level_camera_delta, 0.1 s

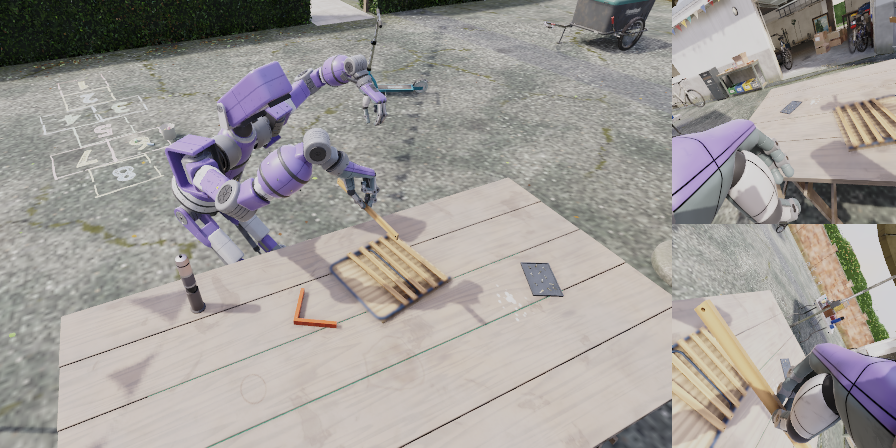R 71 702 916, 23 91 -33, 82 0 58, 1, tips 16 41 122, 23 57 124, 7 57 124, -10 43 56. L 135 751 1511, -6 97 -24, -82 9 57, 24, tips 15 -27 124, 24 -66 125, 7 -67 125, -10 -40 66. Base. Camera 1063, -1 64 76, 100 1 0

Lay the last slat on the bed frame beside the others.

R499500499500500500499t501508497i499494498m499496498r500500500 L499500499500500500499t500500500r500500500 B503518500
